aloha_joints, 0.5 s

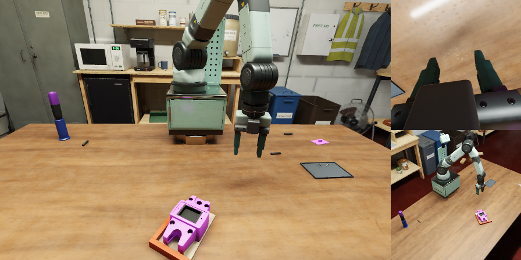R joints -29 39 -6 121 10 21 29, 370 141 891, 0 1 -100, -24 -97 -1, 58. Camera 877 -56 1187, -91 6 -41, 5 100 3
[-0.512, 0.672, -0.098, 2.105, 0.175, 0.367, 0.511, 0.62]

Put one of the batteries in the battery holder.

[-0.781, 0.684, -0.080, 2.158, 0.175, 0.302, 0.623, 0.62]
